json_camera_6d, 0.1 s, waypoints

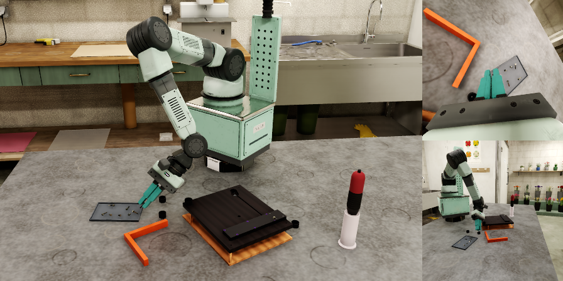R -194 181 1193, -65 76 0, -76 -64 11, 6. Camera 712, 0 -92 -40
{"arm": {"position": [-0.194, 0.181, 1.193], "rotation": [-0.086, -0.071, -0.994, -0.756, -0.645, 0.111], "gripper": 0.006}}

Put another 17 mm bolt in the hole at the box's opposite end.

{"arm": {"position": [-0.164, 0.182, 1.178], "rotation": [0.309, 0.170, -0.936, -0.770, -0.533, -0.351], "gripper": 0.000}}
